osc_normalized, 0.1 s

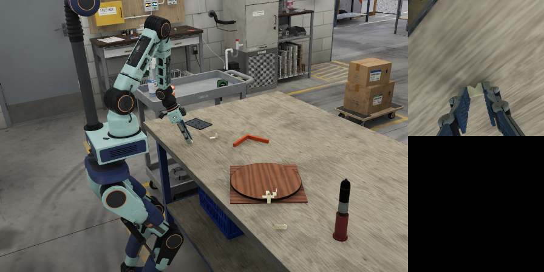R 385 131 784, 32 -17 -93, 47 88 0, 24. Base. Camera -311 -1592 1635, 38 83 -41, 90 -44 -6

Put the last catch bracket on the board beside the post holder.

[0.004, -0.001, 0.007, 0.000, 0.000, 0.000, 1.00, 0.000, 0.000, 0.000]
